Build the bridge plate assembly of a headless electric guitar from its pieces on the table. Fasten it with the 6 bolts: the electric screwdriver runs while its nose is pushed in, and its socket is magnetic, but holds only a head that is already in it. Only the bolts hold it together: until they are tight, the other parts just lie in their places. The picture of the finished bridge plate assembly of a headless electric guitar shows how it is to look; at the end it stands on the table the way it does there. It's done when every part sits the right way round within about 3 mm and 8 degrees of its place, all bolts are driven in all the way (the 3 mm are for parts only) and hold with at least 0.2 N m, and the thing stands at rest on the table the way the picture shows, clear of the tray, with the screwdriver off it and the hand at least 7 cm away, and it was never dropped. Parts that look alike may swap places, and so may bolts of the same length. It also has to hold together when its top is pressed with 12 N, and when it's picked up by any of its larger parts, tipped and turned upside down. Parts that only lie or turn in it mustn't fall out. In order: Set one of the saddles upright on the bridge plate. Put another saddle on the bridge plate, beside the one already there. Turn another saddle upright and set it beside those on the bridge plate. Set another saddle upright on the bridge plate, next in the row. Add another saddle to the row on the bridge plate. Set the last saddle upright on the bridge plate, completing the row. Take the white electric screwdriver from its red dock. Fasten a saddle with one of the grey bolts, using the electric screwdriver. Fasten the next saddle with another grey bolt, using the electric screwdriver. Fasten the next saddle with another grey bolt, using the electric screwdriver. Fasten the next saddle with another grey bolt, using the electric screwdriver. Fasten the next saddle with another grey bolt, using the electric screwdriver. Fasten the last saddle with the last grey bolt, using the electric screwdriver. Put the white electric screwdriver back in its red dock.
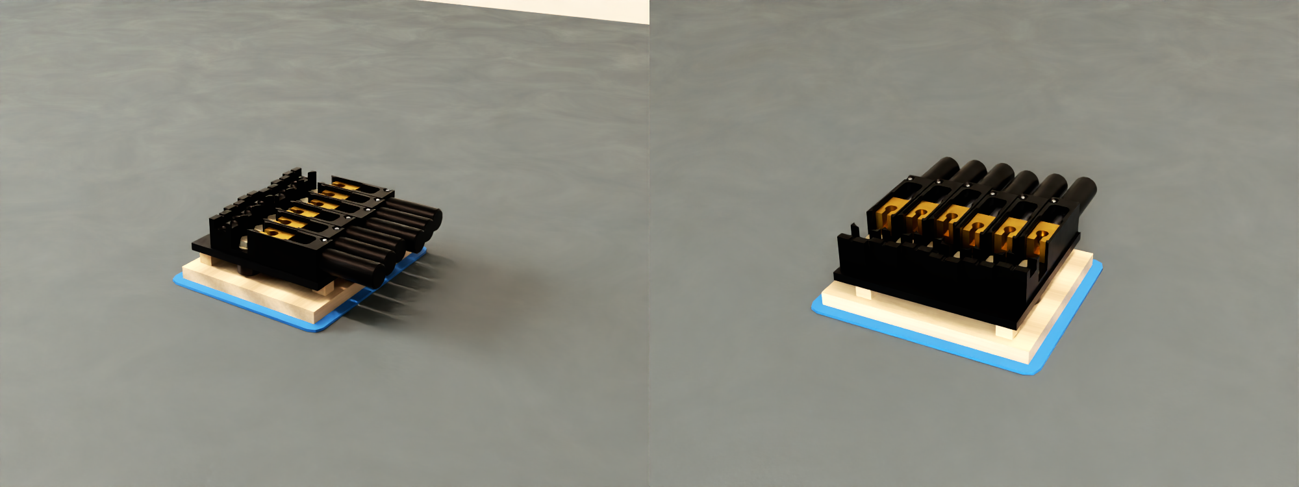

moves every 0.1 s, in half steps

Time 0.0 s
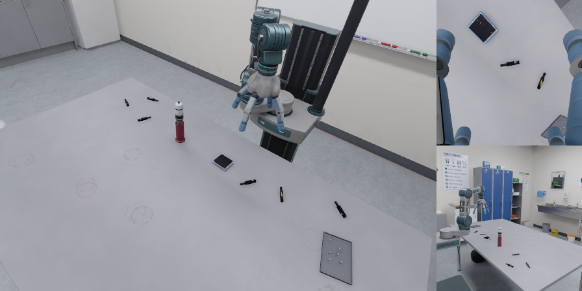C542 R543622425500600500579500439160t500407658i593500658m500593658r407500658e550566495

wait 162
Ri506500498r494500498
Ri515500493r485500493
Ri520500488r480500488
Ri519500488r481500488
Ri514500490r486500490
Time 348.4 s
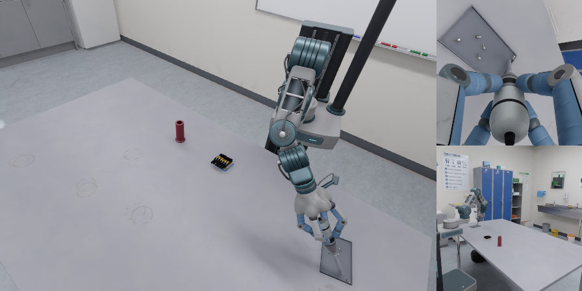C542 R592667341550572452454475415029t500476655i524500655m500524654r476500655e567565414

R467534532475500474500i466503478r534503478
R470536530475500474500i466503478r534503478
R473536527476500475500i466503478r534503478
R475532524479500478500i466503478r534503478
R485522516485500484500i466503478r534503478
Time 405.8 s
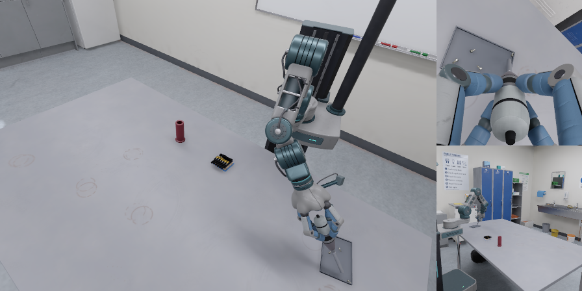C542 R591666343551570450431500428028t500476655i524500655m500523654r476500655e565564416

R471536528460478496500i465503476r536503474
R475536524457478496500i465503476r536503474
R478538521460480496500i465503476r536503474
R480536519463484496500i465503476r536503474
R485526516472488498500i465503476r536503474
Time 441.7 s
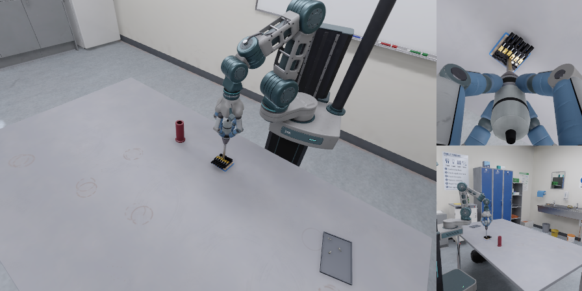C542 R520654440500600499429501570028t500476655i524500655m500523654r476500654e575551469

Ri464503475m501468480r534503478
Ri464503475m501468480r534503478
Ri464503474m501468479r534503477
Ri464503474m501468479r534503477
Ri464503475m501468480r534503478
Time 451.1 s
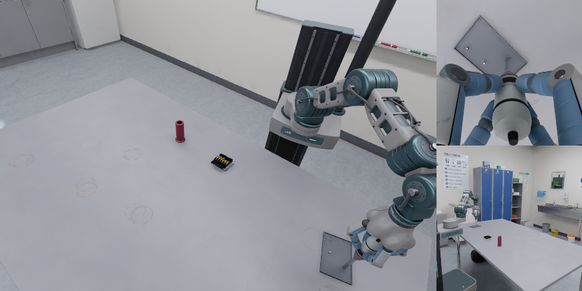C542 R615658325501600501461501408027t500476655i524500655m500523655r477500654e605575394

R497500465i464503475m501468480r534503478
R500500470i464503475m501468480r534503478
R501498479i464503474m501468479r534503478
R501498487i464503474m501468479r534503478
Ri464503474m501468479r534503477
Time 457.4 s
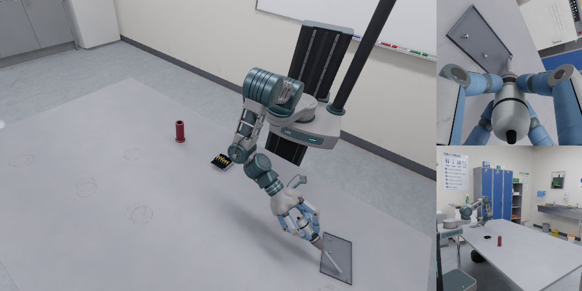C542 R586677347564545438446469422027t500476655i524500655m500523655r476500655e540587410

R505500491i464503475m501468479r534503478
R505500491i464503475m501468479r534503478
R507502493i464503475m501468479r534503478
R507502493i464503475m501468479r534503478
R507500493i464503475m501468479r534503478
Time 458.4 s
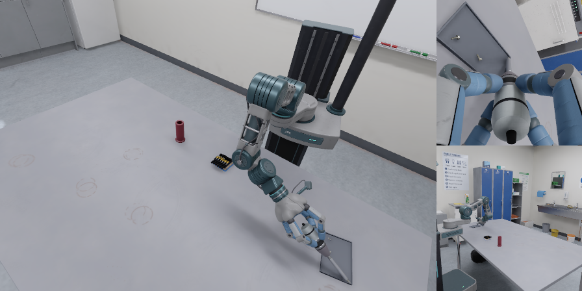C542 R589678343564545438446469422027t500476655i524500655m500523655r476500655e543589407

R501500499i464503475m501468479r534503478
R501500499i464503475m501468479r534503478
R501500499i464503475m501468479r534503478
R501500499i464503475m501468478r534503478
R503500500i464503475m501468478r534503477
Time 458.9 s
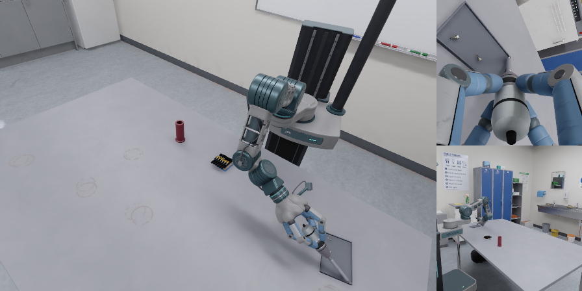C542 R590679342565544438446469422027t500476655i524500655m500523654r476500655e543590406

R503500500i464503475m501468478r534503477
R501500499i464503475m501468479r534503478
R501500499i464503475m501468479r534503478
R501500499i464503475m501468479r534503478
R500498500i464503475m501468478r534503477
Ri464503475m501468478r534503477
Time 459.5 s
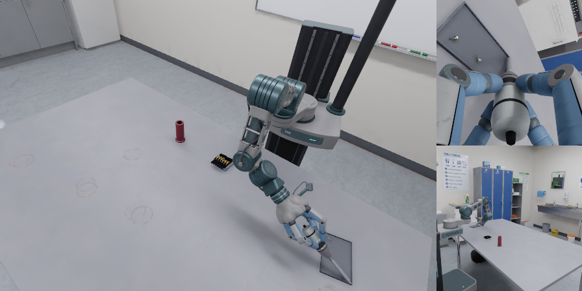C542 R590679342565544438446469422027t500476655i524500655m500523654r476500655e543590406

Ri464503475m501468478r534503477
Ri464503475m501468478r534503477
Ri464503475m501468478r534503477
Ri464503475m501468478r534503477
Ri464503475m501468478r534503477
Ri464503475m501468478r534503477
Ri465503475m501468478r534503477
Ri465503475m501468478r534503477
Ri465503475m501468478r534503477
Ri465503475m501468478r534503477
R499498499i465503475m501468478r534503477
Ri465503475m501468478r534503477
R500500497501502499500i465503475m501468478r534503477
R500500497516512485500i465503475m501468478r534503477
R500500497535526467500i465503475m501468478r534503477
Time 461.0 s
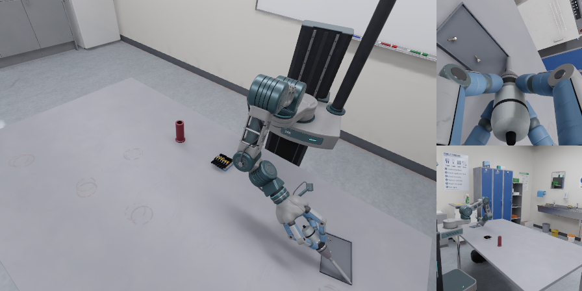C542 R590679342565545438442476422027t500476655i524500654m500523654r476500655e544590406

R501500499546534456500i465503475m501468478r534503477
R501498499549536453500i465503475m501468478r534503477
R501500499549536453500i465503475m501468478r534503477
R501500499546536453500i465503475m501468478r534503477
R501500499546536453500i465503475m501468478r534503477
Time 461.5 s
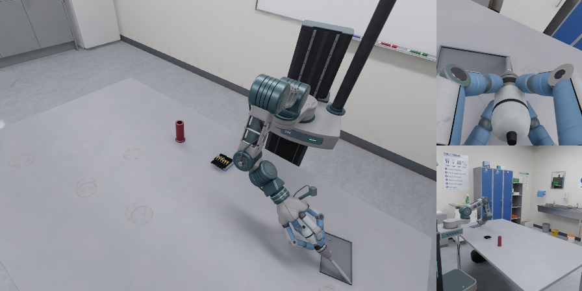C542 R590679342564545438424530443027t500476655i524500654m500523654r476500655e544590405

R500500497549534453500i465503475m501468478r534503477
R501500499549534453500i465503475m501468478r534503477
R501500499548536454500i465503475m501468478r534503477
R504500498548536454500i465503475m501468478r534503477
R501500499548536454500i465503475m501468478r534503477
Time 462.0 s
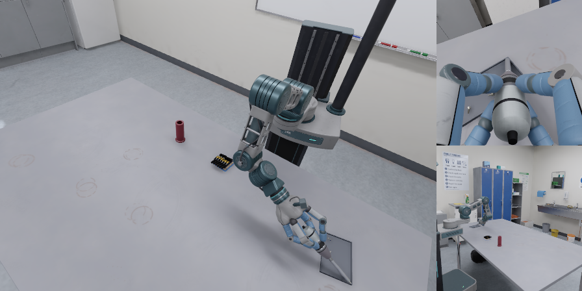C542 R590679341564545438438578492027t500476655i524500655m500523654r476500654e544590404

R501500499548536451500i465503475m501468478r534503477
R501500499548536451500i465503475m501468478r534503477
R503500500548536454500i465503475m501468478r534503477
R503500500546534456500i465503475r534503477
R504500498531524469500i464503475r534503477
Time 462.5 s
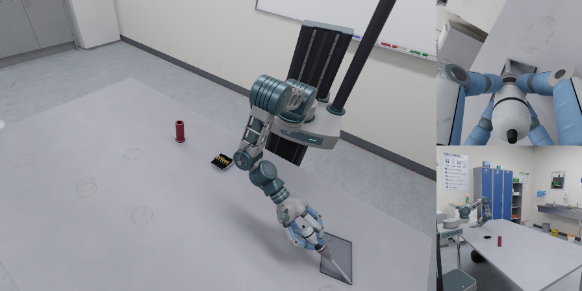C542 R590679342564545438487587548027t500476655i524500655m500523654r477500654e545590404

R503498497514510488500i465503475r534503477
Ri465503476m501468479r534503478
R504498498i465503476m501468479r534503478
R504498498i465503476m501468479r534503478
R503496497i465503475r534503477
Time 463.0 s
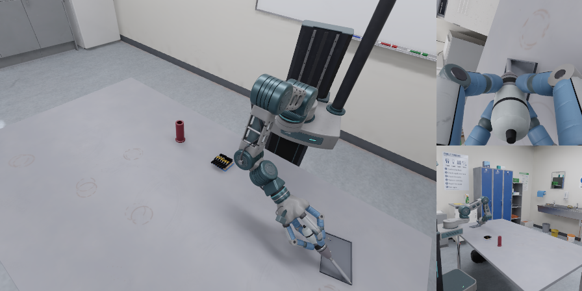C542 R590679342564545438494584554027t500476655i524500655m500523654r477500654e545589404

R500494500i465503476m501468479r534503478
R496492504i465503476m501468479r534503478
R500472503505498513500i465503476m501468479r534503478
R510450495514496526500i465503476m501468479r534503478
R526440486521492536500i465503476m501468479r534503478
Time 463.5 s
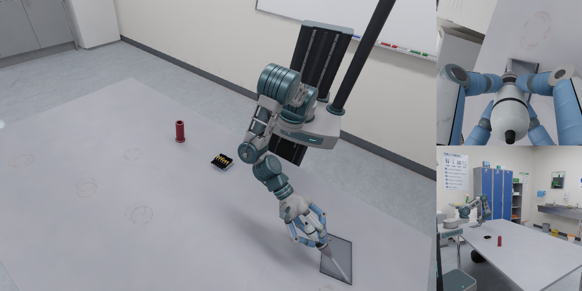C542 R590673342560554441485580558027t500476655i524500655m500523654r476500655e552579407

R532442477524490539500i465503476m501468479r534503477
R533442470526490540500i465503476m501468479r534503477
R535444467526490540500i465503476m501468479r534503477
R540448463526490540500i465503476m501468479r534503477
R541452462526490540500i465503476m501468479r534503477
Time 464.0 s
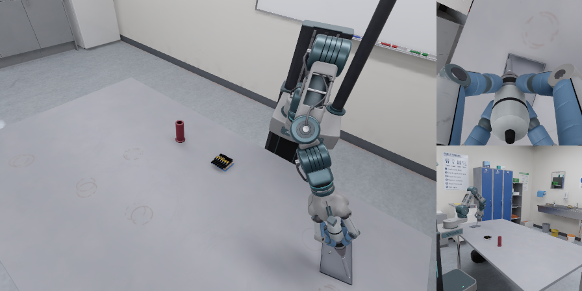C542 R599660335540584463455554571027t500476655i524500655m500523654r476500654e581561412

R542456460527490539500i465503476m501468479r534503477
R545460457527488539500i465503476m501468479r534503477
R548468454530486538500i465503476m501468479r534503477
R549474456528488537500i465503476m501468479r534503477
R545482463525490532500i465503476m501468479r534503477
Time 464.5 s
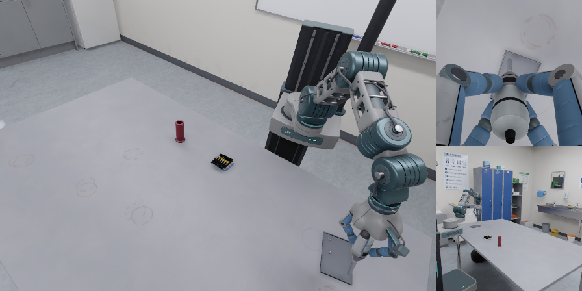C542 R610652325511599490434515574027t500476655i524500655m500523654r476500655e601568400

R536488473519492523500i465503476m501468479r534503477
R521494484512494514500i465503476m501468479r534503477
Ri465503476m501468479r534503477
Ri465503476m501468479r534503477
Ri465503476m501468479r534503477
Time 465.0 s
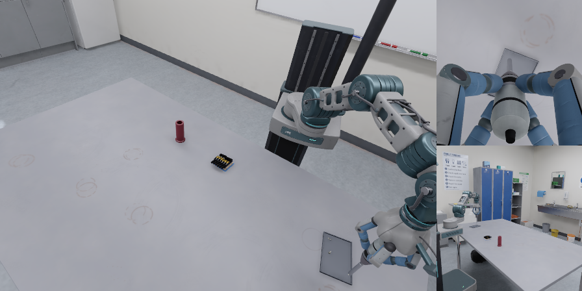C542 R614651321500600500430500572027t500476655i524500655m500523654r476500655e609576392

Ri465503476m501468479r534503477
Ri465503476m501468479r534503477
Ri465503476m501468479r534503477
Ri465502476m501468479r534503477
Ri465502476m501468479r534503477
Ri465502476m501468479r534503477
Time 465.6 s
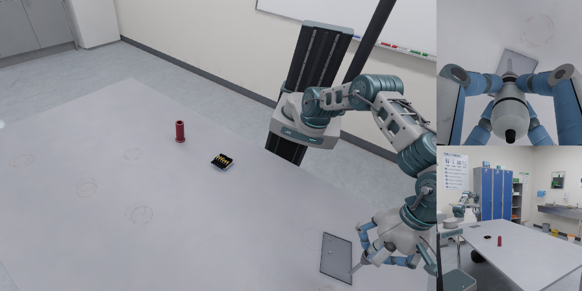C542 R614651321500600500430500572027t500476655i524500655m500523654r476500655e609576392

Ri465502476m501468479r534503477
Ri465502476m501468479r534502477
Ri465502476m501468479r534502477
Ri465502476m501468479r534502477
Ri465502476m501468479r534502477
Ri465502476m501468479r534502477
Ri465502476m501468479r534502477
Ri465502476m501468479r534502477
Ri465502476m501468479r534502477
Rt500517492i465502476m501468479r534502477
Ri465502476m501468479r534502477
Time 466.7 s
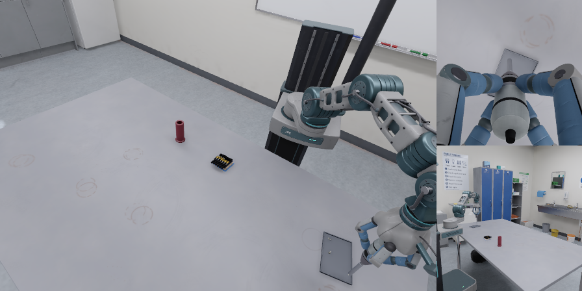C542 R614651321500600500430500572027t500476655i524500655m500523654r476500655e609576392

Ri465502476m501468479r534502477
Ri465502476m501468479r534502477
Ri465502476m501468479r534502477
Ri465502476m501468479r534502477
Ri465502476m501468479r534502477
Ri465502476m501468479r534502477
Ri465502476m501468479r534502477
Ri465502476m501468479r534502477
Ri465502476m501468479r534502477
Ri465502476m501468479r534502477
Ri465502476m501468479r534502477
R500496500i465502476m501468479r534502477
R499486504i465502476m501468479r534502477
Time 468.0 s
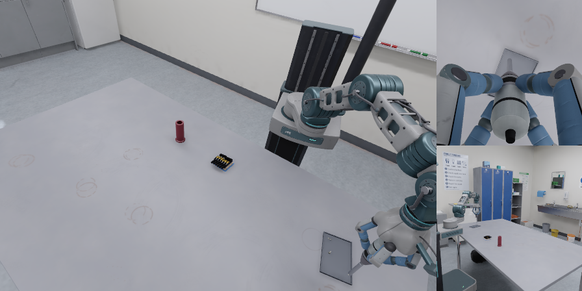C542 R614651321500600500430500572027t500476655i524500655m500523654r476500655e609576392

R493478510i465502476m501468479r534502477
R474472534i465502477r534502477
R454474556i465502477r534502477
R442476572i465502477r534502477
R441480576i465502476m501468479r534502477
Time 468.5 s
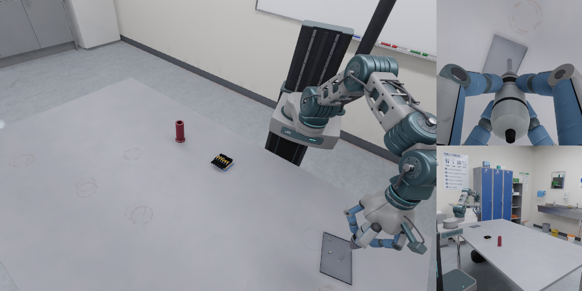C542 R606645331500600499430500572027t500476655i524500655m500523654r476500654e604566402

R442482577i465502476m501468479r534502477
R442482577i465502476r534502477
R440482578i465502476r534502477
R441484576503498500500i465502476r534502477
R441486576i465502476r534502477e467476565
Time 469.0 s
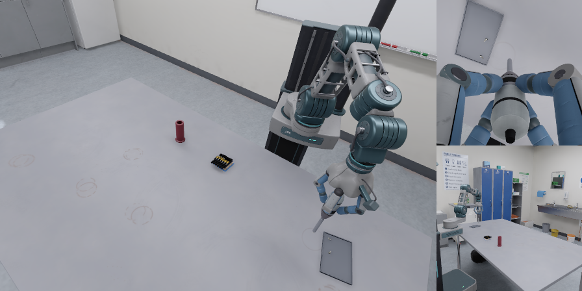C542 R590641352500600499430501571027t500476655i524500655m500523654r476500654e597555421

R441486576i465502476r534502477
R440488578i465502476r534502477
R441490576i465502476r534502477
R439492575i465502477r534502477
R438494576i465502477r534502477
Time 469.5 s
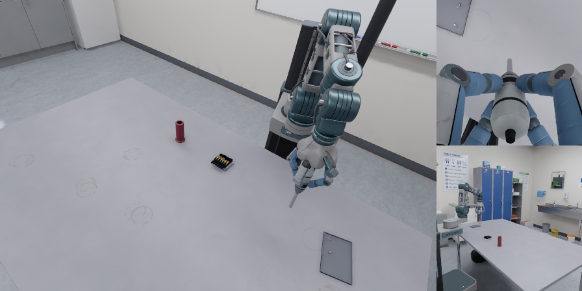C542 R574639372500600500430500571027t500476655i524500655m500523654r476500654e590551439

R440494578i465502476m501469479r534502477
R441496576500498500500i465502476m501469479r534502477
R441498576i465502476r534502477
R442498577i465502477r534502477
R440500578i465502477r534502477
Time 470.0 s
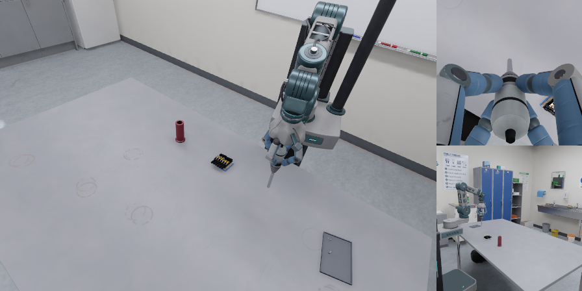C542 R558639393500600499429501570027t500476655i524500655m500523654r477500654e588551455

R440502578i465502476r534502477
R440504578i465502476r534502477
R440506578i465502477r534502477e489506539
R441506576i465502477r534502477
R439506575t500518491i465502476r534502477
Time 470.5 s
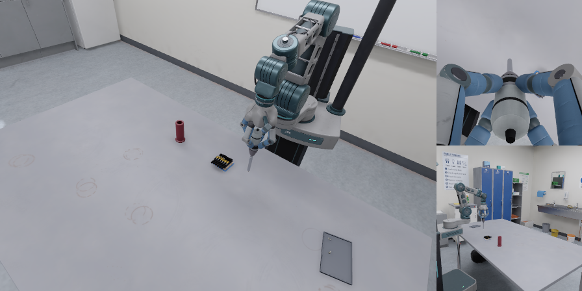C542 R543641412500600499429501570027t500476655i524500655m500523654r477500654e586552466

R442508575i465502476r534502477
R442508575501498501500i465502477r534502477
R441508576i465502477r534502477
R445510572i465502477r534502477
R458524557i465502477r534502477
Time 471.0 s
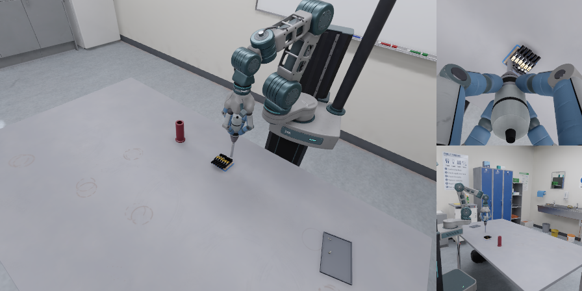C542 R526644433500600499428501570027t500476655i524500655m500523654r477500654e582552471

R473536538i465502477r534502477
R487534518i465502477m501469480r534502477
R496522504i465502477m501469480r534502477
R500510500i465502477r534502477
R500500500i465502477r534502477
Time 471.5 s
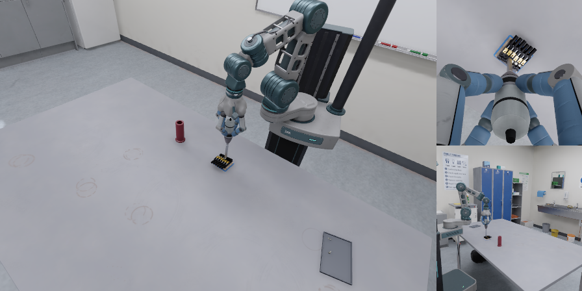C542 R522651438500600500428500570027t500476655i524500655m500523654r477500654e578551470

Ri465502477r534502477
Ri465502477r534502477
Ri465502477r534502477
Ri465502477r534502477
Ri465502477r534502477
Ri465502477r534502477
Ri465502477r534502477
Ri465502477r534502477
Ri465502477m501469480r534502477
Ri465502477m501469480r534502477
Ri465502477m501469480r534502477
Ri465502477m501469480r534502477
Ri465502477m501469480r534502477
